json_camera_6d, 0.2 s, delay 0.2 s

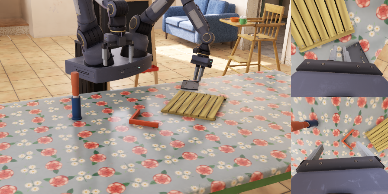R -118 -154 1586, -2 93 36, 87 -16 47, 110. L 279 -99 1987, -23 96 14, -69 -27 67, 16. Base. Camera 1446, 2 -93 -36
{"right": {"position": [-0.118, -0.154, 1.586], "rotation": [-0.495, -0.318, 0.809, 0.869, -0.162, 0.468], "gripper": 0.110}, "left": {"position": [0.279, -0.099, 1.987], "rotation": [-0.687, -0.060, -0.724, -0.688, -0.267, 0.675], "gripper": 0.016}, "base": [0.000, 0.000, 0.000]}

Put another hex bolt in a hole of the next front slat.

{"right": {"position": [-0.118, -0.155, 1.587], "rotation": [-0.495, -0.318, 0.809, 0.869, -0.161, 0.468], "gripper": 0.110}, "left": {"position": [0.273, -0.101, 2.032], "rotation": [-0.314, -0.401, -0.861, -0.897, -0.172, 0.407], "gripper": 0.016}, "base": [0.000, 0.000, 0.000]}
